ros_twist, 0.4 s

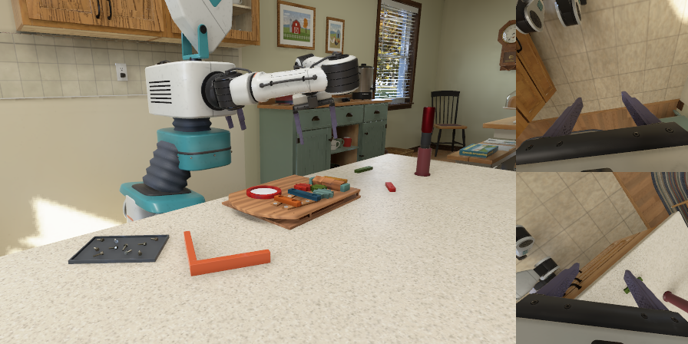R 405 -263 108, 26 0 -96, 68 -71 19, 108. L 419 263 108, 26 0 -96, 0 100 0, 94. Base. Camera -504 -1046 283, 61 76 -25, 78 -63 -2

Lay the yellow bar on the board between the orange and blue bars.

right_twist: {linear: {x: -0.011, y: -0.017, z: 0.000}, angular: {x: 0.00, y: 0.00, z: -0.02}}
right_gripper: {position: 0.108}
left_twist: {linear: {x: 0.011, y: -0.019, z: 0.001}, angular: {x: 0.00, y: 0.01, z: -0.02}}
left_gripper: {position: 0.094}
cmd_vel: {linear: {x: -0.003, y: 0.000}, angular: {z: -0.087}}
